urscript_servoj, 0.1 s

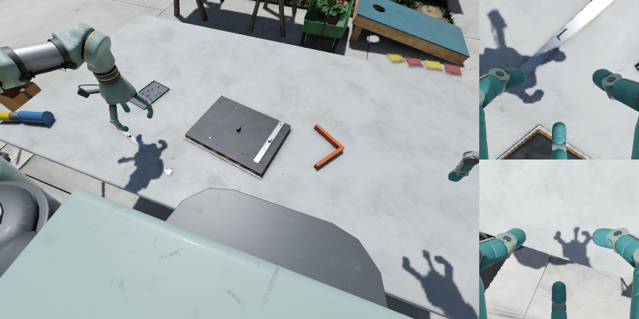R joints 121 68 -111 122 -112 110 -65, 383 -343 1029, -1 0 -100, -16 -99 0, 79, tips 0 -48 146, 41 24 146, -41 24 146. L joints 82 76 -96 92 -119 92 50, 420 519 857, -2 -1 -100, 47 88 -1, 80, tips 0 48 146, 42 -24 146, -42 -24 147. Torso joints 356. Base. Head 20 59. Camera 89 24 1376, 49 18 -85, 34 -94 0
servoj([2.1168, 1.1855, -1.9447, 2.1249, -1.9538, 1.9251, -1.1308]) # right
rq_move(112) # right
set_thumb([0.000, -0.048, 0.146]) # right
set_index([0.041, 0.024, 0.146]) # right
set_middle([-0.041, 0.024, 0.146]) # right
servoj([1.4349, 1.3326, -1.6773, 1.6056, -2.0831, 1.6059, 0.8780]) # left
rq_move(111) # left
set_thumb([0.000, 0.048, 0.146]) # left
set_index([0.042, -0.024, 0.146]) # left
set_middle([-0.042, -0.024, 0.147]) # left
set_torso([0.356])
set_base([0.000, 0.000, 0.0000])
set_head([0.3476, 1.0214])

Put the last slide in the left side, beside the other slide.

servoj([2.1164, 1.1845, -1.9451, 2.1243, -1.9546, 1.9254, -1.1304]) # right
set_thumb([0.000, -0.047, 0.147]) # right
set_index([0.042, 0.024, 0.146]) # right
servoj([1.3888, 1.3867, -1.6649, 1.4939, -2.0360, 1.5441, 0.8826]) # left
set_index([0.042, -0.024, 0.147]) # left
set_middle([-0.041, -0.024, 0.146]) # left
set_base([0.000, 0.000, 0.0003])
set_head([0.3452, 1.0214])
